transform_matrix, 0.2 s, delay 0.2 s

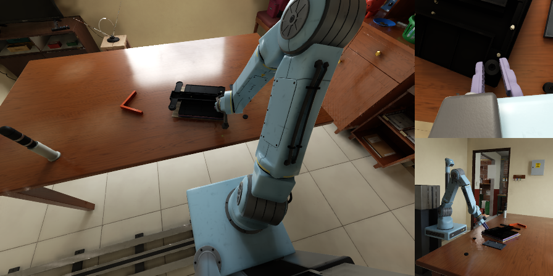R 517 -8 65, 65 11 -75, 17 -99 1, 26. Base. Camera 7 168 624, 52 -13 -84, -24 -97 0
matrix: 0.742 0.171 0.648 0.517 0.133 -0.985 0.109 -0.008 0.657 0.005 -0.754 0.065; gripper: 0.026
base: 0.000 0.000 0.000

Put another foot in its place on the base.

matrix: 0.741 0.180 0.647 0.517 0.139 -0.984 0.114 -0.008 0.657 0.005 -0.754 0.064; gripper: 0.041
